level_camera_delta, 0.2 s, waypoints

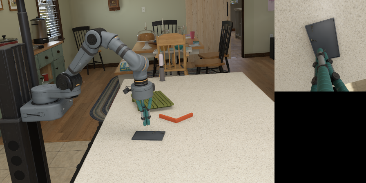R -4 566 1458, 4 99 9, 24 8 -97, 5. Base. Camera 631, -2 27 96, 100 8 0

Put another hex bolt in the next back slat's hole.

R503492547519509494495
